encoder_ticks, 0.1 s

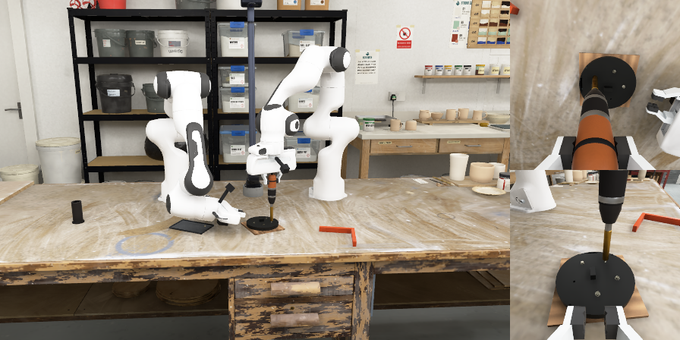R joints 17 35 -3 128 84 79 17, 461 -74 68, -28 93 -25, 96 29 0, 16. L joints 20 4 20 137 -2 39 65, 445 47 191, 0 0 -100, 41 -91 0, 32. Camera 2013 -113 618, -97 6 -24, 6 100 0
2242,2450,2013,3502,3006,2942,2244,16,2270,2091,2270,3610,2026,2493,2786,32

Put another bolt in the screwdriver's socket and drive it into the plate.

2242,2450,2013,3502,3006,2942,2244,16,2269,2092,2270,3610,2027,2493,2785,0
